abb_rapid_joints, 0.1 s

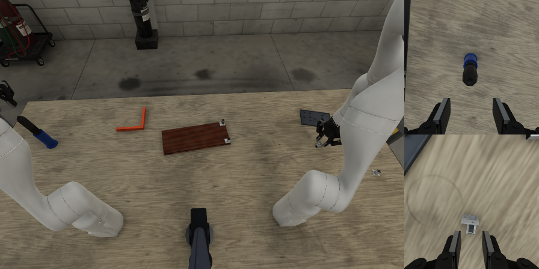R joints -24 33 22 121 -24 31 1, 344 -564 58, 0 0 -100, -89 -46 0, 26. L joints -37 26 10 77 -4 78 35, 419 667 286, 0 0 -100, 22 -98 0, 51. Camera -90 -4 813, 55 -3 -84, -5 -100 0
T_ROB_R: MoveAbsJ [-23.7,32.7,22.1,121.0,-24.0,30.6,1.1], vmax, fine, tool0;
T_ROB_R: g_MoveTo 26.0;
T_ROB_L: MoveAbsJ [-37.4,26.1,9.7,76.7,-4.3,77.5,34.6], vmax, fine, tool0;
T_ROB_L: g_MoveTo 50.7;

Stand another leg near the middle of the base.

T_ROB_R: MoveAbsJ [-22.6,33.3,23.4,121.4,-26.1,30.2,-3.2], vmax, fine, tool0;
